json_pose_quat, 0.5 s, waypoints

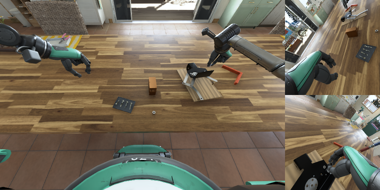R 612 -429 119, 1 0 -100, 51 -86 1, 10, tips 15 33 124, 23 59 125, 6 58 125, -10 42 59, -22 40 53. L 468 270 192, 0 0 -100, -71 71 0, 23, tips 15 -28 125, 23 -66 126, 7 -66 126, -10 -41 65, -22 -39 59. Base. Head -1 49. Camera 137 -1 506, 54 -1 -84, -1 -100 0
{"right": {"position": [0.612, -0.429, 0.119], "rotation": [0.002, 0.964, 0.266, 0.003], "gripper": 0.010, "thumb": [0.015, 0.033, 0.124], "index": [0.023, 0.059, 0.125], "middle": [0.006, 0.058, 0.125], "ring": [-0.010, 0.042, 0.059], "little": [-0.022, 0.040, 0.053]}, "left": {"position": [0.468, 0.270, 0.192], "rotation": [0.001, -0.383, 0.924, 0.002], "gripper": 0.023, "thumb": [0.015, -0.028, 0.125], "index": [0.023, -0.066, 0.126], "middle": [0.007, -0.066, 0.126], "ring": [-0.010, -0.041, 0.065], "little": [-0.022, -0.039, 0.059]}, "base": [0.000, 0.000, 0.000], "head": [-0.013, 0.854]}

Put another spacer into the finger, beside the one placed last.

{"right": {"position": [0.611, -0.430, 0.105], "gripper": 0.000, "thumb": [0.014, 0.038, 0.123], "index": [0.023, 0.057, 0.124], "middle": [0.006, 0.054, 0.123], "ring": [-0.011, 0.042, 0.059], "little": [-0.021, 0.040, 0.054]}, "left": {"gripper": 0.024, "ring": [-0.010, -0.040, 0.065]}}
